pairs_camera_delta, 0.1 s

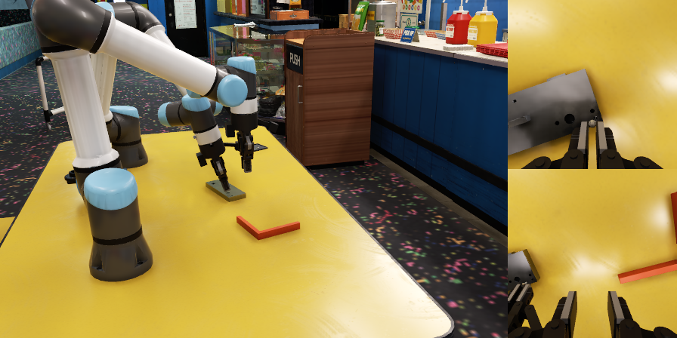R -22 -20 1466, 4 95 32, 21 31 -93, 29. L -91 44 1596, 29 88 36, 21 31 -93, 6. Camera 618, -3 -95 -32

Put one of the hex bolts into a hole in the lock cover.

R: position x=+0 y=+0 z=+0 | L: position x=+0 y=+7 z=+0 rotation rx=-0.4 ry=+0.0 rz=+0.0 grip=+1
